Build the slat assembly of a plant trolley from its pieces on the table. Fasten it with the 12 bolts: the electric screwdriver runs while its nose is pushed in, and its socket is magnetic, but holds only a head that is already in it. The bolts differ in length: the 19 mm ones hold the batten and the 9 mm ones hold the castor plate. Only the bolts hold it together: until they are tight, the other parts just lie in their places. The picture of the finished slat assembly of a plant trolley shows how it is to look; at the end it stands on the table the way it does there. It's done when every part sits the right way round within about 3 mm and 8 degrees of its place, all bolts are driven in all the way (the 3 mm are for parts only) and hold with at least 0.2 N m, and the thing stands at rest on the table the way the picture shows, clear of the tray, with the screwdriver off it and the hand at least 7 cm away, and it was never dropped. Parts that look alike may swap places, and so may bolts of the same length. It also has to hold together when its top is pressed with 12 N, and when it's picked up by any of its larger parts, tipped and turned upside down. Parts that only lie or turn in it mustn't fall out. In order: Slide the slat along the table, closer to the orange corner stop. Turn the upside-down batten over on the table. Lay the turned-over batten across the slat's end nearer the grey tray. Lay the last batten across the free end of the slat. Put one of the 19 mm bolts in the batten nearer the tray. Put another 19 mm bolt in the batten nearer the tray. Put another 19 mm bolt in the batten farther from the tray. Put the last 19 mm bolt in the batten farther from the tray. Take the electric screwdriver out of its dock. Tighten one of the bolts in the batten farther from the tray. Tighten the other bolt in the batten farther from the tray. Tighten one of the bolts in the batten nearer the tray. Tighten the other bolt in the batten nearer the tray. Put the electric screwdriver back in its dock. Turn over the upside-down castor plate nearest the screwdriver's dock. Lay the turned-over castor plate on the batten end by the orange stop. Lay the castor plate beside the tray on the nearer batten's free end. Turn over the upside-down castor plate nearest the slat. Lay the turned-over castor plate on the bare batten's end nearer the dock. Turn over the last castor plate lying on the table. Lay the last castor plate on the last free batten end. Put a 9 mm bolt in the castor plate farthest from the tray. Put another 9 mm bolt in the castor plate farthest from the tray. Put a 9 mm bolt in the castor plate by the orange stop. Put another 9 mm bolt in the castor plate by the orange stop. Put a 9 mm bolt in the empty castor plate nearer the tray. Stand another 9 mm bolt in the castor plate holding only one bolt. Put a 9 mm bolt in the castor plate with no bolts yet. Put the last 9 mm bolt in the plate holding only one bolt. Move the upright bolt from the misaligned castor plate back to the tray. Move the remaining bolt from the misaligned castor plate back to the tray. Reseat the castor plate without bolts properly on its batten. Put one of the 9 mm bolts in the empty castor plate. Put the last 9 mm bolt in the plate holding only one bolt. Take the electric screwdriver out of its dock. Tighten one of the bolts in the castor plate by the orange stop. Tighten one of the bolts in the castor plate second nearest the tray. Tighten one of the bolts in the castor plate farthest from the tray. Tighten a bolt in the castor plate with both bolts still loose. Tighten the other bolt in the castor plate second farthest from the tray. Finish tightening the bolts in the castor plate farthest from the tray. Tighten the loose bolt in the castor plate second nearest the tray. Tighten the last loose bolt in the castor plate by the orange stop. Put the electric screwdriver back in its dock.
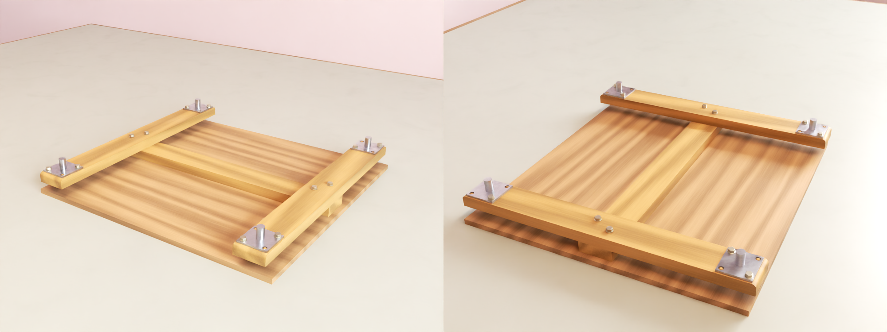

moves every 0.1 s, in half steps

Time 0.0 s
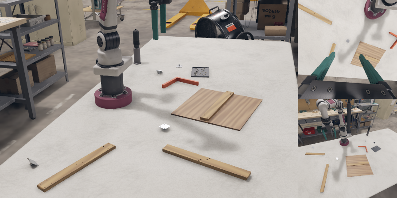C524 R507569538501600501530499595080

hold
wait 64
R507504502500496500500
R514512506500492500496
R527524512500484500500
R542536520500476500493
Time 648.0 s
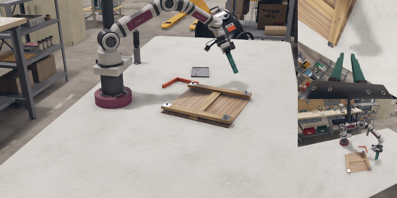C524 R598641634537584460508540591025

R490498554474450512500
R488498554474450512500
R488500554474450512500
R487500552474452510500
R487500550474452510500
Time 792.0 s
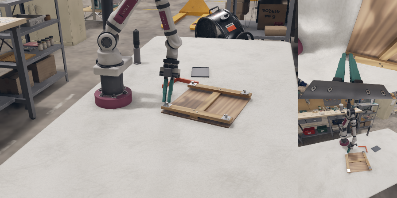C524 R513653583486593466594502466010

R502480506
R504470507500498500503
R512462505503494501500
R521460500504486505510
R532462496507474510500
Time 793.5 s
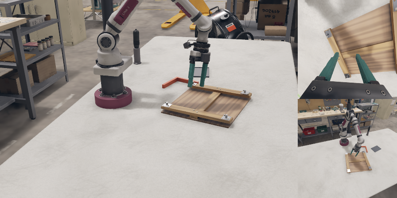C524 R546636583487598483578521559056

R558498505520446502500
R559500507519446500500
R559502507518446498500
R561502508518446496500
R559504509519446494500
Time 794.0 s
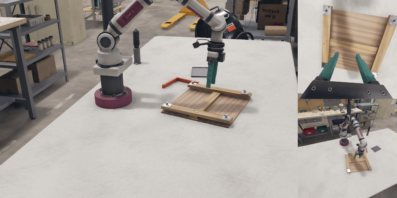C524 R562636585491599495539508592056

R556508510518446492500
R554508510518446490500
R554510510515446489500
R554510510515446487500
R554510510514446485500
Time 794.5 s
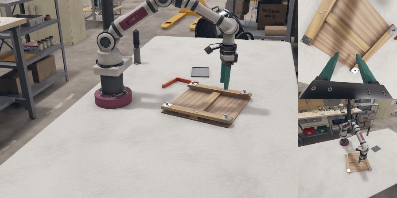C524 R576638589498600508490492599056

R554512512514446483500
R555512514513446481500
R553514517513448481500
R552516517510448480500
R551516515510448478500
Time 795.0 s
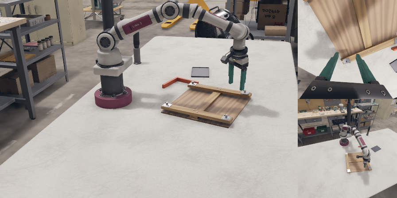C524 R590641593506598521442486581056

R553516515509448474500
R550516513509452474500
R546518513507456477500
R537518511506462479500
R528514508503474484500
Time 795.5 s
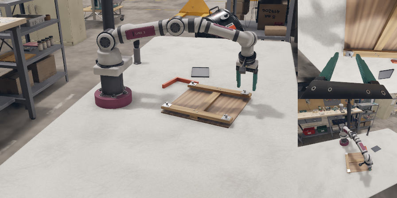C524 R602645597513594532412496548056

R518510505501486489500
hold
hold
hold
hold
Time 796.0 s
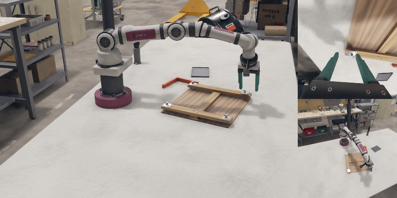C524 R604646598516593533409500543056

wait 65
R500500500500500500503
R500500500500504500500
R500500500499510503490
R501502502495520506500
R501504502492532509480
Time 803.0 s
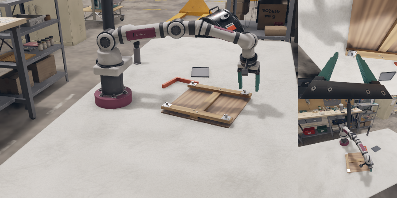C524 R604647598517594531413499550052

R501502502488542510500
R501504502487548511493
R501504502489546512500
R501502502491542511500
R500502500490534509500
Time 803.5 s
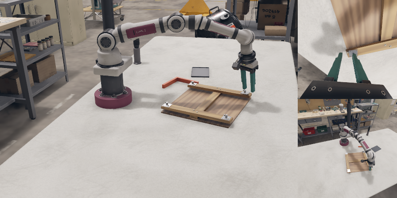C524 R604648598516598515440498580032

R498502501493524504500
R500500500496512501500
R500500500498504501503
hold
R498500501501500502497
